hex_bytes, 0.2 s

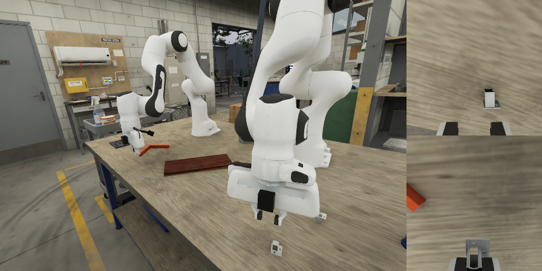R -366 338 905, 0 100 0, 62 0 -79, 12. L 133 334 381, -6 99 -11, 88 0 -47, 30. Camera 1168, -2 30 95, 100 7 0

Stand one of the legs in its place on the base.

9559CB7C07FF7F79F7E568008008008008008009FB
